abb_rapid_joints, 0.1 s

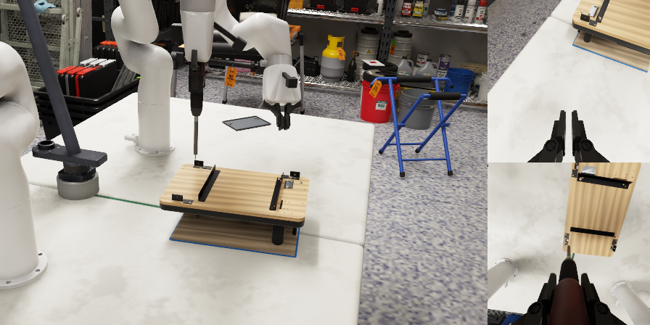R joints 16 -9 39 110 5 77 41, 294 49 313, 1 -1 -100, 22 -97 1, 34. L joints 125 17 -136 147 57 53 -113, 455 310 153, 24 -47 -85, -88 -47 1, 8. Camera 670 -1010 610, -22 89 -40, 96 26 5
T_ROB_R: MoveAbsJ [16.2,-8.5,39.4,109.9,4.6,77.0,41.4], vmax, fine, tool0;
T_ROB_R: g_MoveTo 34.0;
T_ROB_L: MoveAbsJ [124.7,17.0,-136.1,146.8,57.5,52.7,-112.8], vmax, fine, tool0;
T_ROB_L: g_MoveTo 8.0;

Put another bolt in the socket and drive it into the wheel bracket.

T_ROB_R: MoveAbsJ [16.6,-8.7,39.5,111.5,4.7,75.6,39.9], vmax, fine, tool0;
T_ROB_R: g_MoveTo 0.0;
T_ROB_L: MoveAbsJ [120.3,16.9,-133.1,146.2,46.9,45.4,-97.2], vmax, fine, tool0;
T_ROB_L: g_MoveTo 9.5;
